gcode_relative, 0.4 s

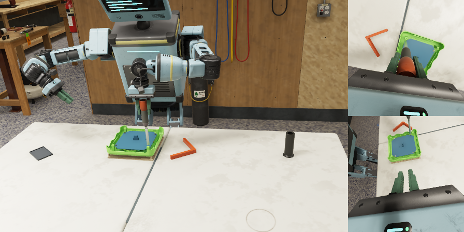R 395 -327 262, 1 73 -68, 100 -1 0, 14. L 457 56 231, 2 1 -100, 1 -100 -1, 35. Base. Camera 1838 442 868, -89 -16 -42, -15 99 -7

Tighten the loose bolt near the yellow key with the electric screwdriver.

T2 G91 G1 X-1.0 Y-0.7 Z-2.7 A0.0 B0.0 C0.0 S0.4
